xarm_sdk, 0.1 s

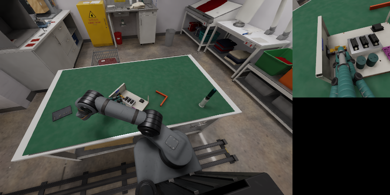R 567 282 78, 62 -64 -46, -47 -76 45, 9. Base. Camera 12 152 771, 58 -13 -80, -22 -98 0
arm.set_servo_cartesian([566.7, 281.8, 77.7, 135.7, -50.4, 5.6])
arm.set_gripper_position(58)
base.move(0.0, 0.0, 0.0)

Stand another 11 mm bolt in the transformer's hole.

arm.set_servo_cartesian([565.0, 283.2, 73.6, 132.1, -52.2, 8.9])
arm.set_gripper_position(44)
